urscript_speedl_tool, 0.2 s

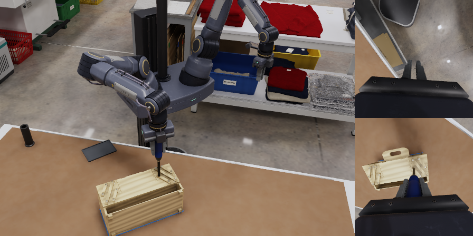R -56 894 943, 0 100 0, 94 0 33, 30. L 418 874 1445, -1 100 0, 67 1 74, 11. Base. Camera 1186, 1 62 79, 100 -2 0

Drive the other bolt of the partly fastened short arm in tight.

speedl(in_tool([0.000, 0.000, 0.000, 0.00, 0.00, 0.00]), a=5) # right
rq_move(254) # right
speedl(in_tool([-0.002, 0.000, 0.001, 0.00, 0.00, 0.00]), a=5) # left
rq_move(229) # left
set_base([0.000, 0.000, 0.00])
